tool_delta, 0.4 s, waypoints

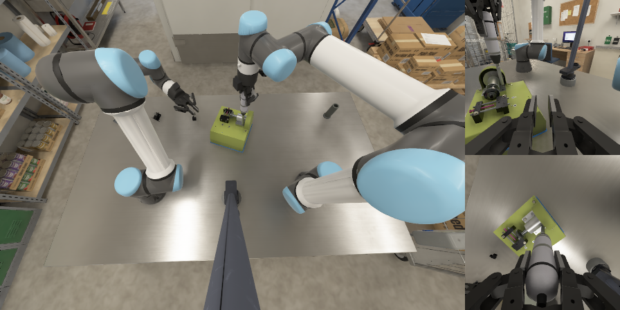R 55 529 488, 0 100 0, 53 0 -85, 34. L -199 636 515, 72 13 -68, -69 0 -73, 17. Camera 840, 0 92 39, 100 0 0

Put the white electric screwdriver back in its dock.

R500500439500500500490 L462489473494458507543
